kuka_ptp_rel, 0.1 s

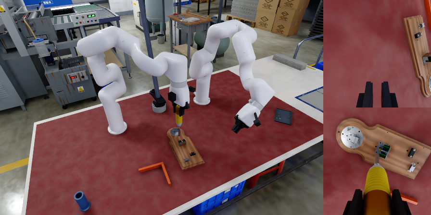R joints 30 -9 12 121 2 67 116, 374 -37 259, 0 0 -100, 96 27 0, 34. L joints -14 14 2 133 60 59 -76, 487 270 90, 9 -75 -66, -36 -64 68, 10. Camera 1057 -404 858, -74 30 -60, 41 91 -6

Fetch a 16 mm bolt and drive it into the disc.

R: PTP_REL {A1 -0.04, A2 0.01, A3 0.05, A4 1.46, A5 0.03, A6 -1.47, A7 -0.05}
R: GRIP(20.7)
L: PTP_REL {A1 0.12, A2 -0.12, A3 -1.33, A4 -0.51, A5 -1.78, A6 -0.91, A7 9.15}
